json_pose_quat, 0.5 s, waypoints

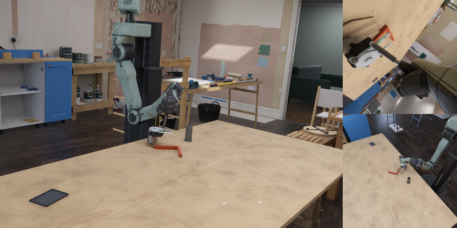R 276 471 218, 98 -18 -6, 16 95 -28, 0, tips 44 75 124, 27 47 79, 7 46 79, -13 43 72. Base. Camera 1710 1706 615, -76 -61 -22, -63 77 7
{"arm": {"position": [0.276, 0.471, 0.218], "rotation": [0.669, -0.034, 0.726, -0.159], "gripper": 0.000, "thumb": [0.044, 0.075, 0.124], "index": [0.027, 0.047, 0.079], "middle": [0.007, 0.046, 0.079], "ring": [-0.013, 0.043, 0.072]}, "base": [0.000, 0.000, 0.000]}

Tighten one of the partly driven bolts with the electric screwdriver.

{"arm": {"position": [0.276, 0.467, 0.216], "rotation": [0.666, -0.034, 0.728, -0.157], "thumb": [0.043, 0.077, 0.122], "index": [0.027, 0.056, 0.070], "middle": [0.006, 0.055, 0.073], "ring": [-0.014, 0.051, 0.065]}}
